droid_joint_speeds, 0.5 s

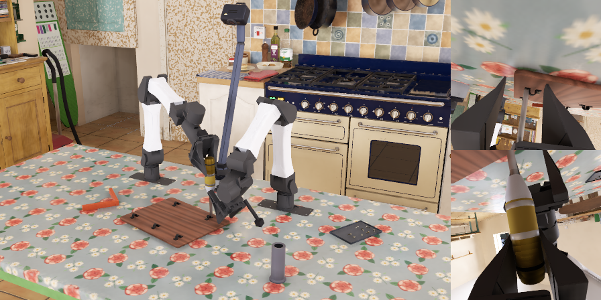R joints 62 3 106 11 91 2, 283 117 941, 42 75 -51, -87 50 2, 36. L joints 10 5 126 57 48 -99, 287 178 784, -21 -64 -74, 96 -28 -3, 55. Camera 1764 1012 1600, -83 -47 -32, -49 87 -1

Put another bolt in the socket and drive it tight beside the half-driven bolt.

[0.00, 0.00, 0.00, 0.00, 0.00, 0.00, 0.65, 0.00, 0.00, 0.00, 0.00, 0.00, 0.00, 0.26]
